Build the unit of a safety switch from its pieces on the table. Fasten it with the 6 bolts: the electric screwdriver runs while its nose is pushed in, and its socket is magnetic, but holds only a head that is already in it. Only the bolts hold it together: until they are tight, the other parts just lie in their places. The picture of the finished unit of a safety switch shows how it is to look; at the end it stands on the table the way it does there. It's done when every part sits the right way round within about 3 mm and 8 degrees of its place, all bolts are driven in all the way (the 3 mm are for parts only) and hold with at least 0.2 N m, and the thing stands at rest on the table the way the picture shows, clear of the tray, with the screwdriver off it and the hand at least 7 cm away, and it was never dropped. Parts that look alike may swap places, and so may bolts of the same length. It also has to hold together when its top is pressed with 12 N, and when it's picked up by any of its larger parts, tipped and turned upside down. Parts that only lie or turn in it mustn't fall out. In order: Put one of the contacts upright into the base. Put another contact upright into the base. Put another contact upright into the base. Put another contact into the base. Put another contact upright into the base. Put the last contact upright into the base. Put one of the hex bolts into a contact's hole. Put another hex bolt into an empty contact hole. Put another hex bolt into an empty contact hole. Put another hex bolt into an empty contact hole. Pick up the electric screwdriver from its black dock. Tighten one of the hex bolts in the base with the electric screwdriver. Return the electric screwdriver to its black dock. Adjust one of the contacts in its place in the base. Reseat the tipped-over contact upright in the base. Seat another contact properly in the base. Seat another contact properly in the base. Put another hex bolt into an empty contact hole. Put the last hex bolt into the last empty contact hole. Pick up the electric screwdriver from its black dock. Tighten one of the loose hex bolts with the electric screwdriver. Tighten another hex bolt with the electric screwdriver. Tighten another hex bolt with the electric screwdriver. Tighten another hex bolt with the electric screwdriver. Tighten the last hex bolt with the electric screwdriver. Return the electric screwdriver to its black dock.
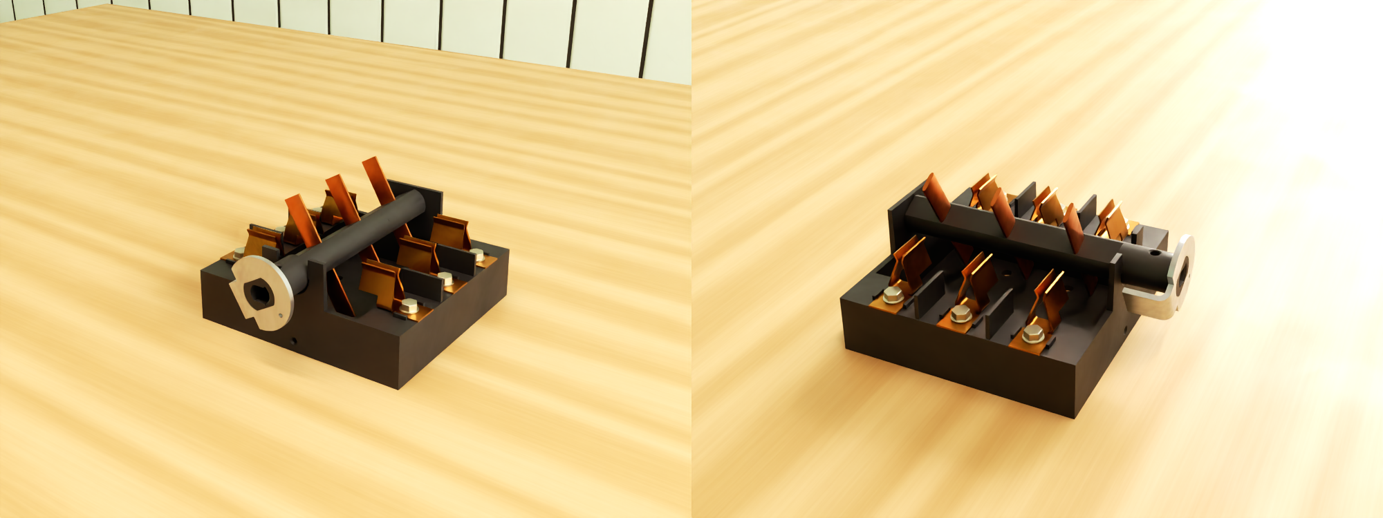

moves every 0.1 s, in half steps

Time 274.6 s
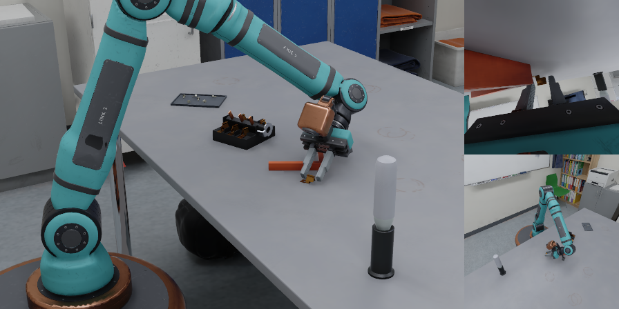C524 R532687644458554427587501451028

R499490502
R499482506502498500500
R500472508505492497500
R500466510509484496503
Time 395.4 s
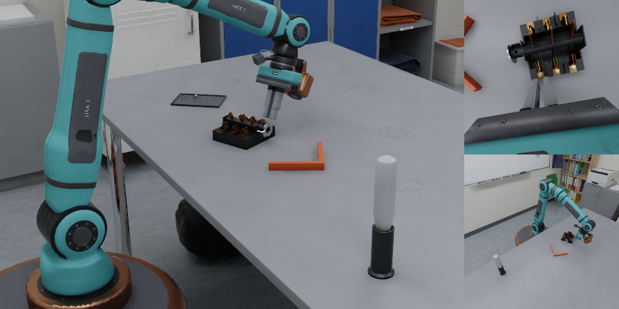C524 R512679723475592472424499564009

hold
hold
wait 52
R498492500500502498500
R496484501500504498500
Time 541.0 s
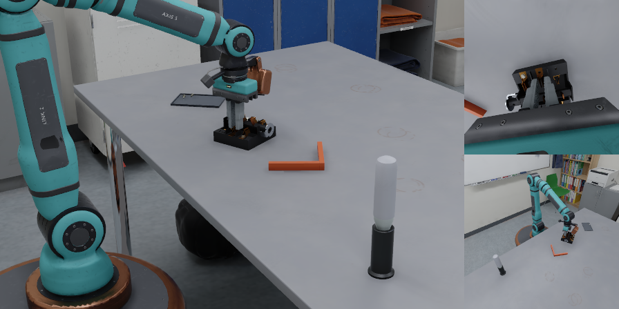C524 R490680708499600500422500562012

hold
R500498500500500500496
R498498499502500500497
R498496499
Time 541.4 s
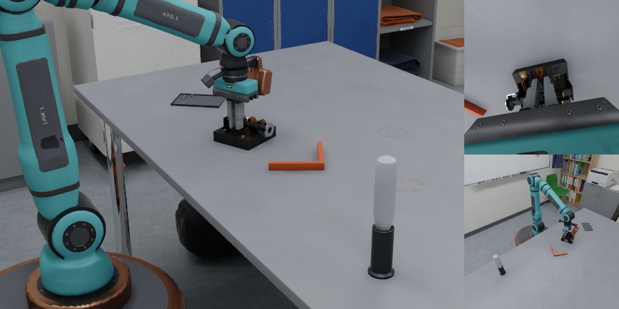C524 R490680709499600500422500562012

R498490499
R498484500
R498478499
R498478499
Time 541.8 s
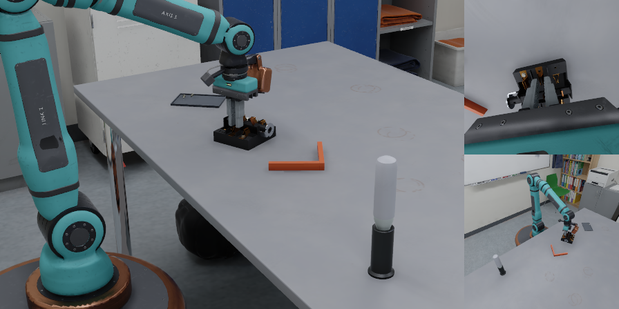C524 R490678708499600500422499562012

R500484498500500500503
hold
R498498500500500500495
hold
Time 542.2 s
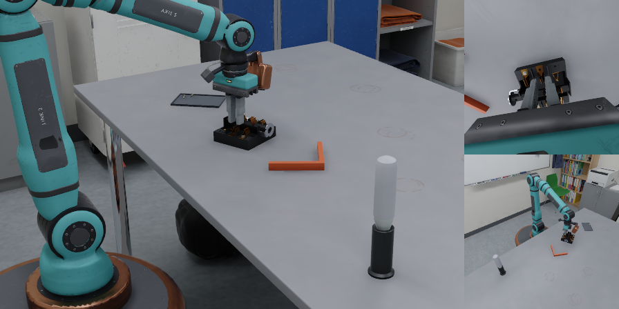C524 R490676708499600500422499562015

R498498499
hold
hold
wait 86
R496498501
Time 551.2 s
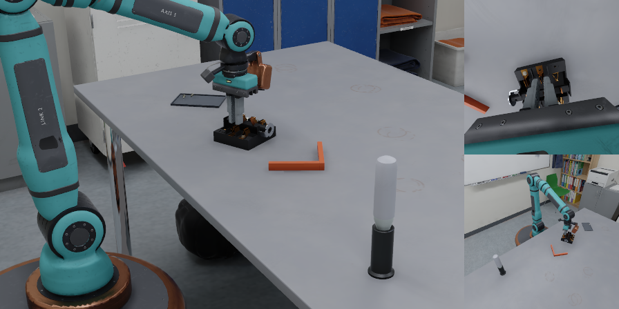C524 R490676708499600500422499562010

R493498504
R486498510500500502503
R477496516503500503500
R475498523503500505503
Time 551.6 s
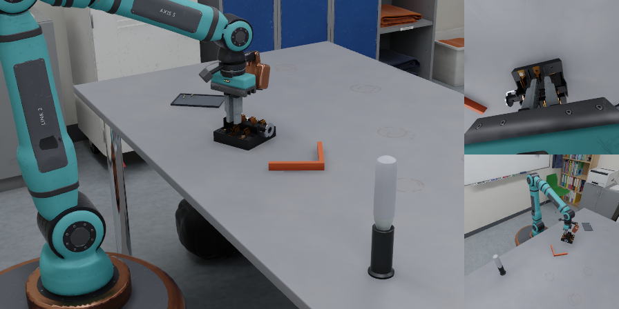C524 R489676709499600500422499562013

R475500525
R481506525503500503500
R491512523
R498516517
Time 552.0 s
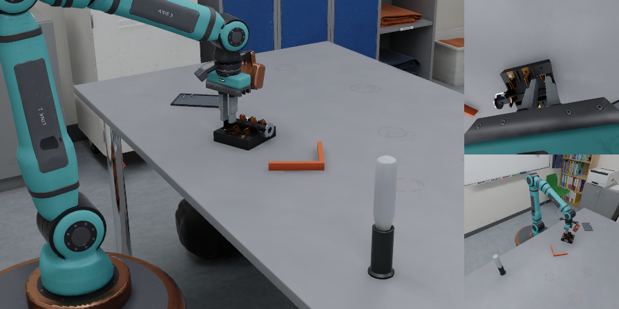C524 R485677714496600502422496562016

R500518510
R500516502
R498512500
hold
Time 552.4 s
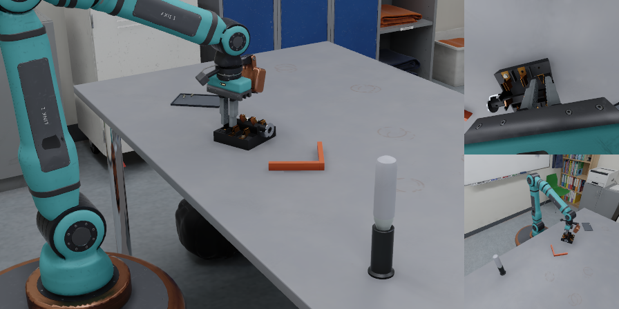C524 R486680715496600502422495562016

R498502499
hold
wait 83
R498500500
R500504500
